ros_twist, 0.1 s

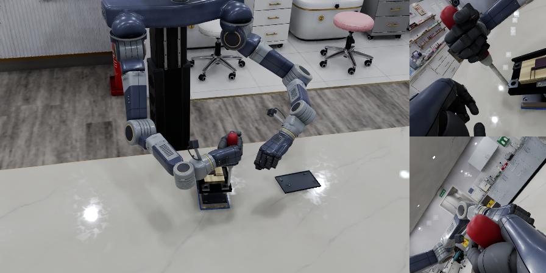R 472 41 266, -77 63 10, 63 77 8, 0, tips 35 63 103, 20 36 71, 5 36 68, -9 32 63, -22 32 60. L 546 114 152, 11 -27 -96, -36 89 -29, 5, tips 18 -32 106, 18 -62 108, 6 -43 74, -10 -40 66, -21 -39 60. Base. Camera 1620 -558 1149, -76 32 -57, 38 93 2

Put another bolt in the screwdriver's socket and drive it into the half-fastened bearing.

right_twist: {linear: {x: -0.004, y: -0.004, z: 0.000}, angular: {x: 0.00, y: 0.00, z: 0.00}}
right_gripper: {position: 0.000}
right_thumb: {thumb_x: 0.000, thumb_y: 0.000, thumb_z: 0.000}
right_index: {index_x: 0.000, index_y: 0.000, index_z: 0.000}
right_middle: {middle_x: 0.000, middle_y: 0.000, middle_z: 0.000}
right_ring: {ring_x: 0.000, ring_y: 0.000, ring_z: 0.000}
right_little: {little_x: 0.000, little_y: 0.000, little_z: 0.000}
left_twist: {linear: {x: 0.000, y: 0.000, z: 0.000}, angular: {x: 0.00, y: 0.00, z: 0.00}}
left_gripper: {position: 0.005}
left_thumb: {thumb_x: 0.000, thumb_y: 0.000, thumb_z: 0.000}
left_index: {index_x: 0.000, index_y: 0.000, index_z: 0.000}
left_middle: {middle_x: 0.000, middle_y: 0.000, middle_z: 0.000}
left_ring: {ring_x: 0.000, ring_y: 0.000, ring_z: 0.000}
left_little: {little_x: 0.000, little_y: 0.000, little_z: 0.000}
cmd_vel: {linear: {x: 0.000, y: 0.000}, angular: {z: 0.00}}
